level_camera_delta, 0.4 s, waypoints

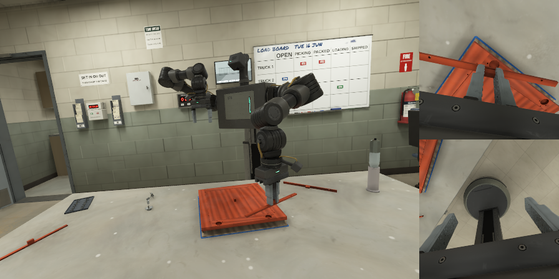R -50 74 1143, -1 100 0, -77 -1 64, 110. L 186 331 626, -1 100 0, -86 -1 -51, 17. Base. Camera 428, -1 16 99, 100 9 0

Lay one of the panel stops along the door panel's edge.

R500500500 L413501518499541500484 B500500500
